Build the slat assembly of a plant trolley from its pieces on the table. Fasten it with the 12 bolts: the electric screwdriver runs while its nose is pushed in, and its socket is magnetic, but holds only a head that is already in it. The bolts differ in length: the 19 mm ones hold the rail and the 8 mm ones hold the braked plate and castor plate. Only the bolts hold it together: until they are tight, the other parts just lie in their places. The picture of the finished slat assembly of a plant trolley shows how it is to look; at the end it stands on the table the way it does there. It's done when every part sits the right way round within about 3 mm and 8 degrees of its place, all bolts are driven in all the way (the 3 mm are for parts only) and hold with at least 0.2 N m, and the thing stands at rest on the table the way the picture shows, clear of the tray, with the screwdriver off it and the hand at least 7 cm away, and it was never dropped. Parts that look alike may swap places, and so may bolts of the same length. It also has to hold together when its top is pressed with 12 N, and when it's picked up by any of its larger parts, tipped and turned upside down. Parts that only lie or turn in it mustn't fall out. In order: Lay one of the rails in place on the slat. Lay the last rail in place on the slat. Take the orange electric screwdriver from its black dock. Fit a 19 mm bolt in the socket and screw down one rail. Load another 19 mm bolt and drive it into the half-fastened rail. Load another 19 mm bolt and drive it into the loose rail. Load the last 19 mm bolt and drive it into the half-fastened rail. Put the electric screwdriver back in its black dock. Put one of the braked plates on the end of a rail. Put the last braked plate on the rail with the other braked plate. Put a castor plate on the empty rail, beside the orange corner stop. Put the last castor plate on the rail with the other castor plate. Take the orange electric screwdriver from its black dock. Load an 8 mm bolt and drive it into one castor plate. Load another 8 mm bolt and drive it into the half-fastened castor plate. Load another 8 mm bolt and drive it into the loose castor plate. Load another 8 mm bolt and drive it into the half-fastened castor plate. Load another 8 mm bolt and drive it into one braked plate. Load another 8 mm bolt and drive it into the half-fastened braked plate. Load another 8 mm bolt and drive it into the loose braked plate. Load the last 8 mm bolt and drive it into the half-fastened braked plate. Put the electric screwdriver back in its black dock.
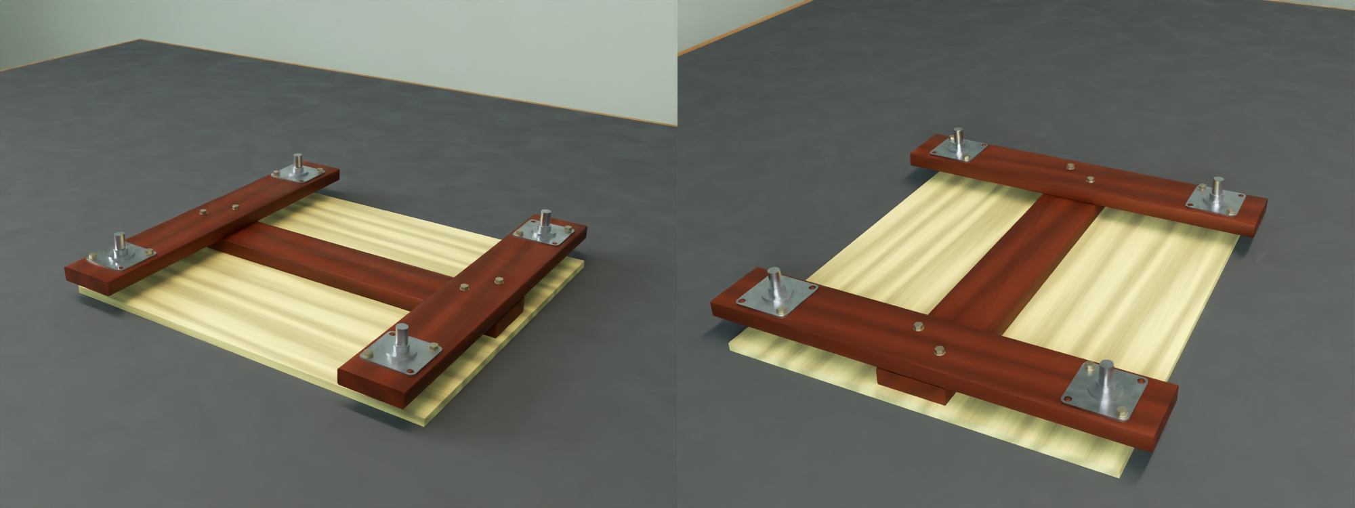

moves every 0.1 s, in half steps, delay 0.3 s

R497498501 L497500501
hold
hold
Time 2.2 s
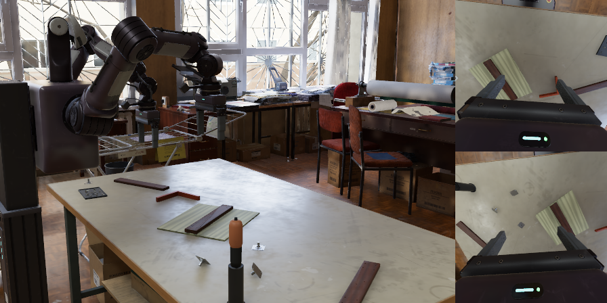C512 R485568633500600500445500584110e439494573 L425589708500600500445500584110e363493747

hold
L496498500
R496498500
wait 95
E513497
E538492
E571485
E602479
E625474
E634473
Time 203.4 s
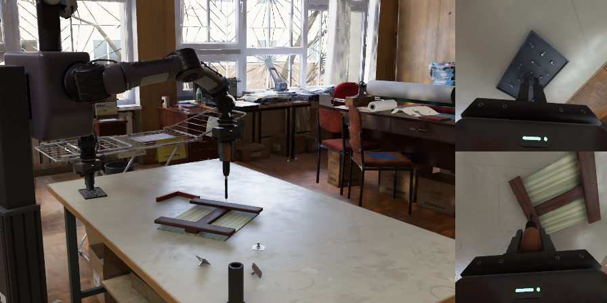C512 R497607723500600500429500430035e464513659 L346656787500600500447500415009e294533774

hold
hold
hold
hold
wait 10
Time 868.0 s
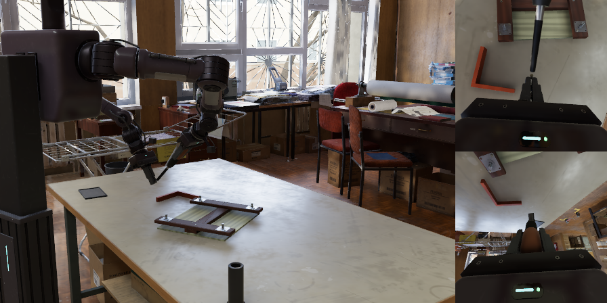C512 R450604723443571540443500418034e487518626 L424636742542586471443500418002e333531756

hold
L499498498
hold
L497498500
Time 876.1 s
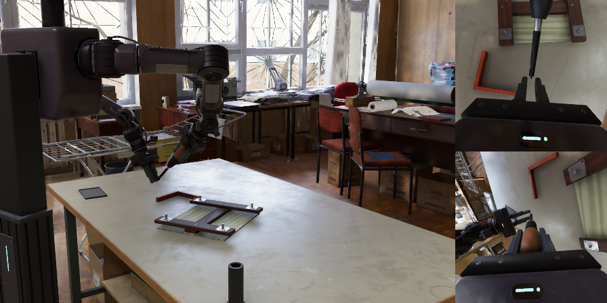C512 R450604723443571541546569444034e487511629 L425633741543586471443501418016e333530755

R545494429462538495500 L463472534
R550492422459542495500 L459462542
R551494420460546492500 L463460541
R551496417461548491500e497482465 L472462537
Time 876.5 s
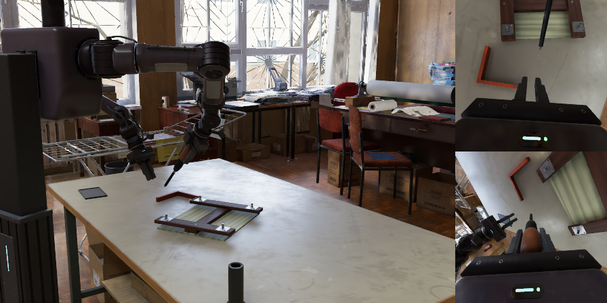C512 R458603712452580536535555424034e488508622 L420631745543586471443501418016e329528757

R554498417464548491500 L483472524e492482503
R556498416467550489500e494492465 L490484514
R555498415468552486500 Le501504502
R554492417471552484500e492492469
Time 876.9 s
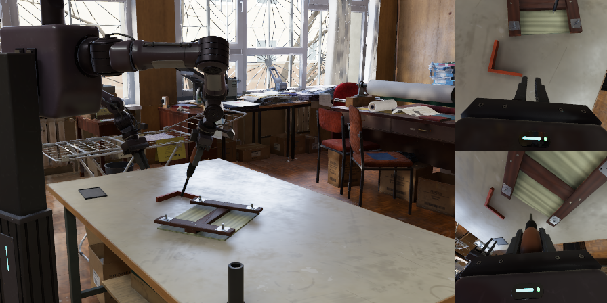C512 R470602694468592524506527404034e487504611 L414622754543586471443501418016e322521758

R550496415474552481500 Le504508502
R550496425479548481500e493496476
R541510434481540484500 L493500497e506506501
R531514454486532488500e500500500
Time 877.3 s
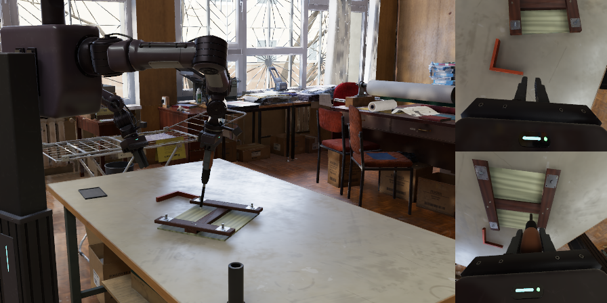C512 R481603678484598512474508404034e485504601 L413622755542586471443500418016e321520759

R517522468491520494500
R508520487498508497500
R500518493
R497508500499502498500
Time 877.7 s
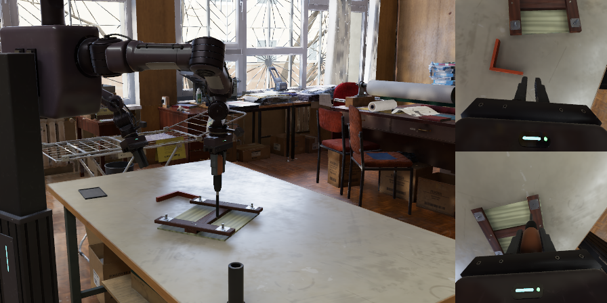C512 R490605663498600501445500416034e484505596 L413621755542586471443501418016e321520759

hold
hold
hold
hold
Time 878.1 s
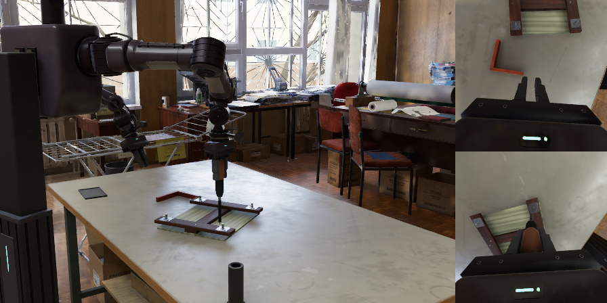C512 R492609662500600500442500419034e484505597 L413621755543586471443501418016e321520759

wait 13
R499496498
R500498497
R502500496
R501504494
R499504496
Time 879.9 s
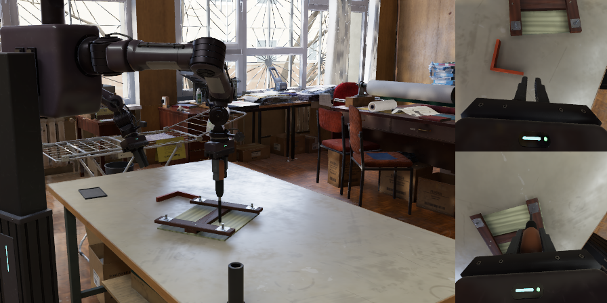C512 R492609662500600500442500419034e484505597 L413621755543586471443501418016e321520759

R499502498
hold
R499498498
hold
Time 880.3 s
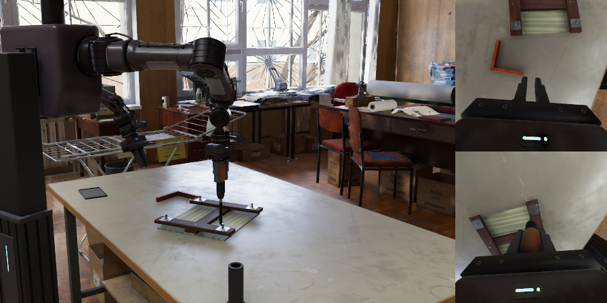C512 R493611661500600500442500419034e484506597 L413621755543586471443501418016e321520759

R498498501
hold
R496498501
R494496499
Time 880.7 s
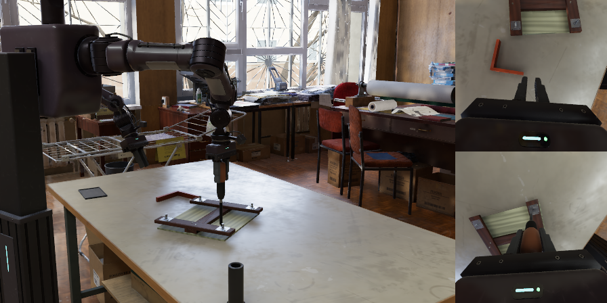C512 R493611661500600500442500419034e484506597 L413621755543586471443501418016e321520759

R495496496
R498496494502500499500
R500496497
R501496502
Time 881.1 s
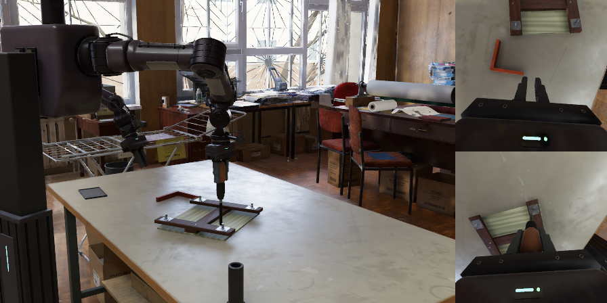C512 R493611661500600499442500419034e484506597 L413621755543586471443501418016e321520759

R501496504
R498496504
R494496502
R493496500500500497500
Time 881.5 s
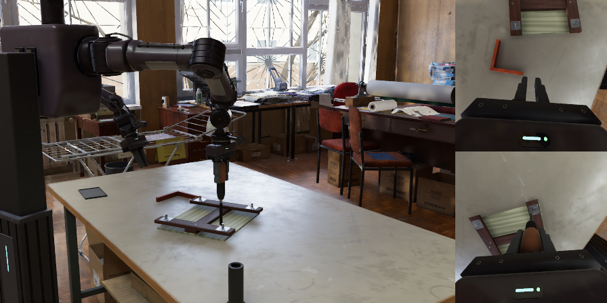C512 R493611661500600500442500419034e484506596 L413621755543586471443501418016e321520759

R495496496
hold
R500498497
R502498499
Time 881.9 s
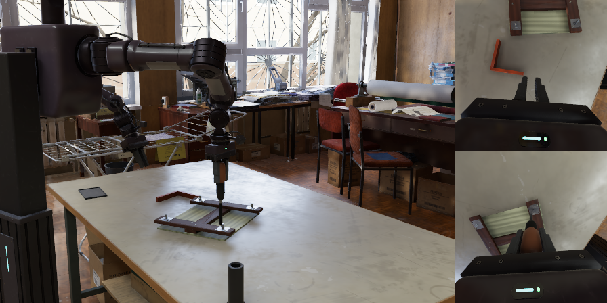C512 R493611661501600499442500419034e484506597 L413621755543586471443501418016e321520759

R501496502
R498496504
R495496503
R493496500
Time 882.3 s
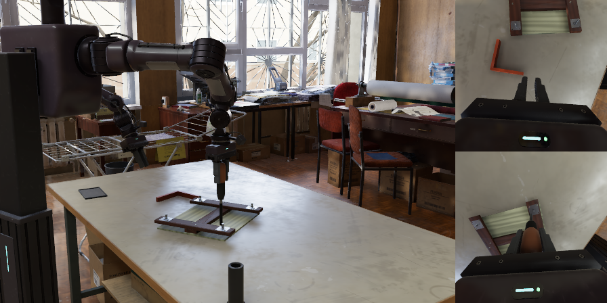C512 R493612661500600500442500419034e484506597 L413621755543586471443501418016e321520759

R494496495
R498498494
R499498498
R500498503
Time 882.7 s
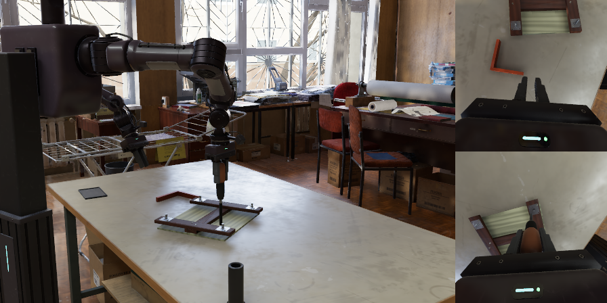C512 R492612662501600499442500419034e484506597 L413621755543586471443501418016e321520759

hold
hold
hold
hold
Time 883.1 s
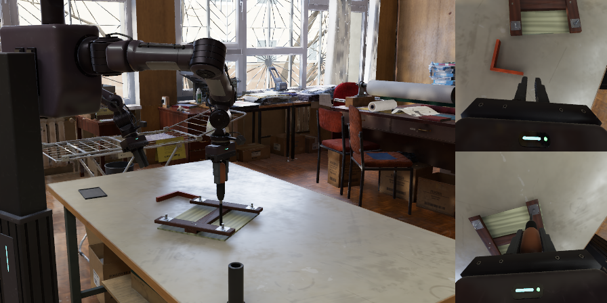C512 R493612661500600500442500419034e484506597 L413621755543586471443501418016e321520759

hold
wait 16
R499498498
R497500500
R497502500
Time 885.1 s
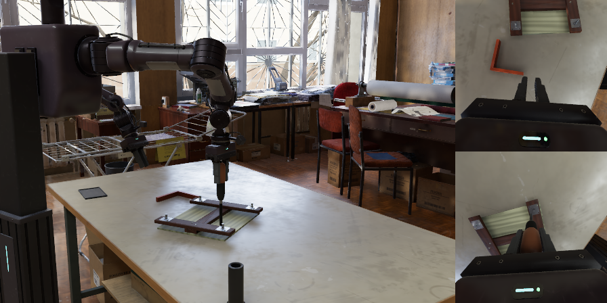C512 R493612661500600499442499419034e484506597 L413621755543586471443501418016e321520759

R498506501
R500508500
R500508500
hold
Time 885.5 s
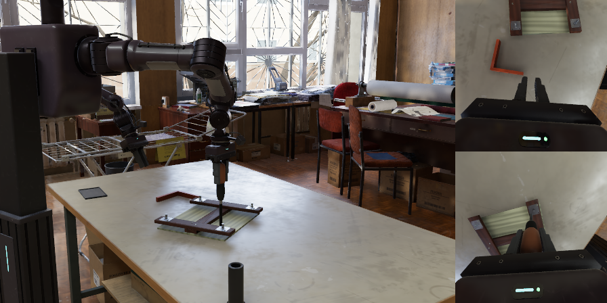C512 R493612661500600499442499419034e484506598 L413621755543586471443501418016e321519759

hold
hold
hold
hold
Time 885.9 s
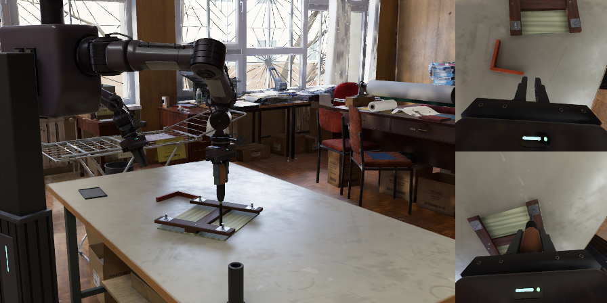C512 R493613662500600499442499419034e485506599 L413621755543586471443501418016e321520759

hold
R499506498
hold
R499508498
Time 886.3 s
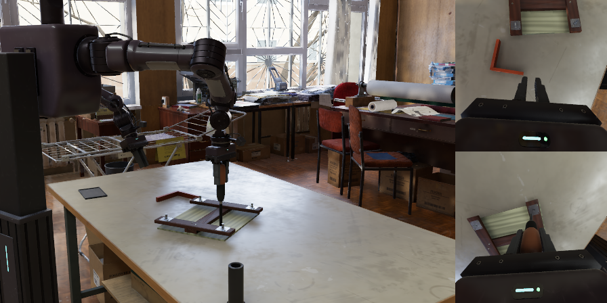C512 R493613662500600499442499419034e485506599 L413621755543586471443501418016e321520759

hold
R499508498
hold
hold
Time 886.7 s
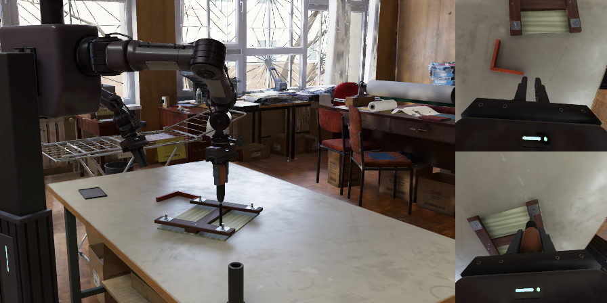C512 R493613662500600499442499419034e485507599 L413621755543586471443501418016e321520759

hold
hold
hold
hold
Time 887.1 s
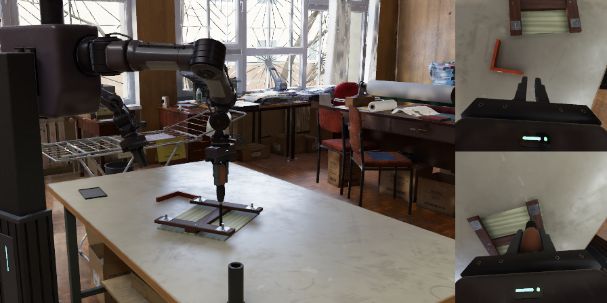C512 R493613662500600499442499419034e485507599 L413621755543586471443501418016e321520759

hold
hold
hold
hold
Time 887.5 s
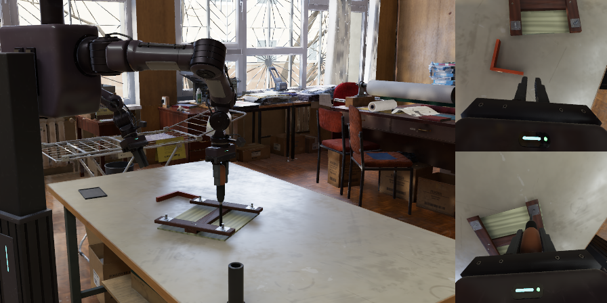C512 R493614662500600499442499419034e485507599 L413621755543586471443501418016e321520759

hold
hold
hold
R499506498
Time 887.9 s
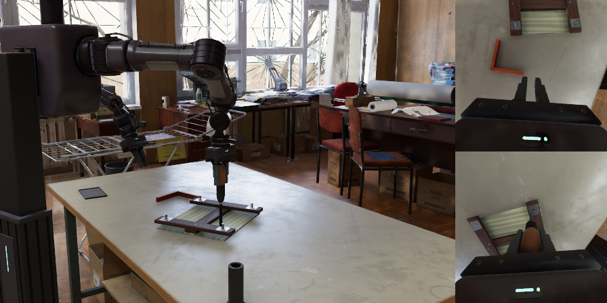C512 R493614662500600499442499419034e485507599 L413621755543586471443501418016e321520759

R499508498
hold
hold
hold
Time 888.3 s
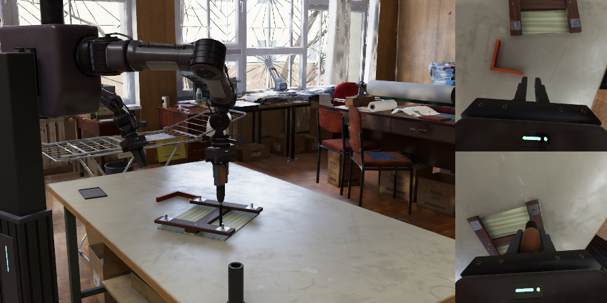C512 R493614661500600499442499419034e485507599 L413621755543586471443501418016e321520759

hold
hold
hold
hold
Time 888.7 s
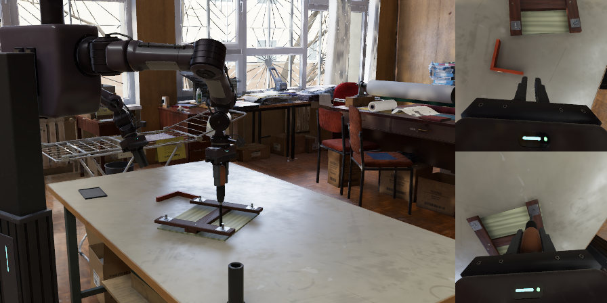C512 R493614661500600499442499419034e485507599 L413621755543586471443501418016e321520759

hold
hold
hold
hold
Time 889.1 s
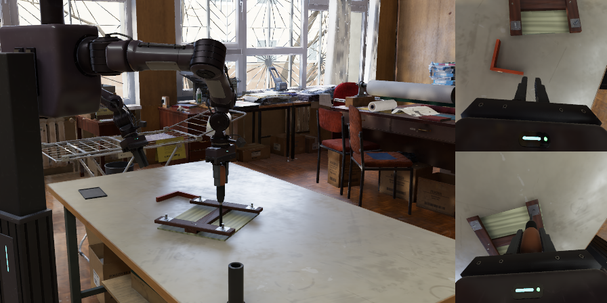C512 R493614661500600499442499419034e485507599 L413621755543586471443501418016e321520759

R499508498
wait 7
R499506498
R499502498502498499500
R499498498502496499500
R497496500502496499500
R497492500502496499500
R497488500
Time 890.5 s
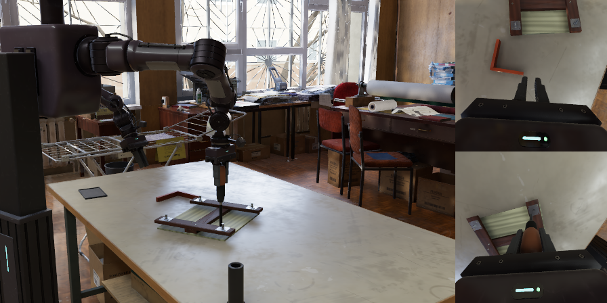C512 R493614661500600499442499419034e485507598 L413621755543586471443501418016e321520759

R497484500
R497482500
R496488498
hold
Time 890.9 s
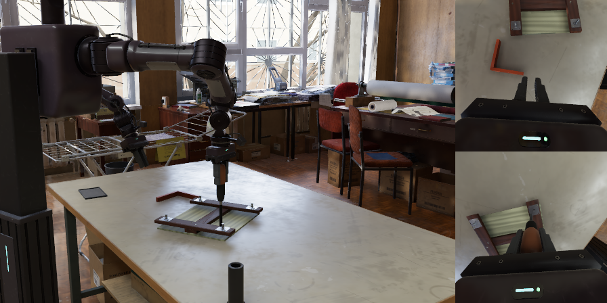C512 R493613661500600499445499417034e484507597 L413621755543586471443501418016e321520759

hold
hold
hold
hold
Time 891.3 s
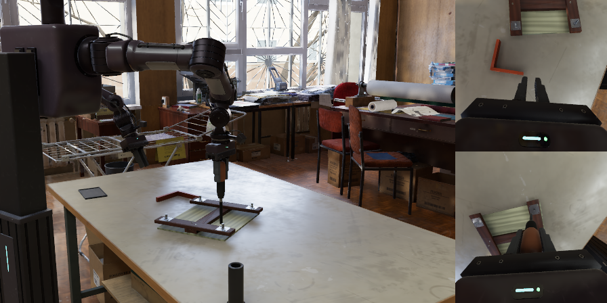C512 R493610661500600500444500417034e484506596 L413621755543586471443501418016e321519759

hold
hold
hold
hold
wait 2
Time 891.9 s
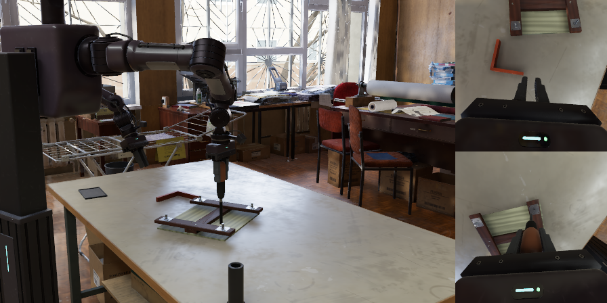C512 R493611661500600500444500417034e484506596 L413621755543586471443501418016e321519759

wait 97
R497492500
R497488500
R497478500
R497462500
R497452500
R497450500
R497456500
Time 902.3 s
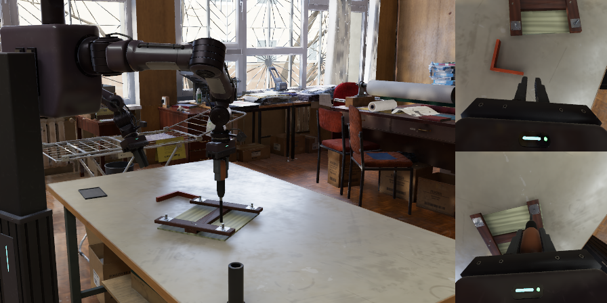C512 R493609661500600500444500417034e484506596 L413621755543586471443501418016e321520759

R497468500
R497478500
hold
hold
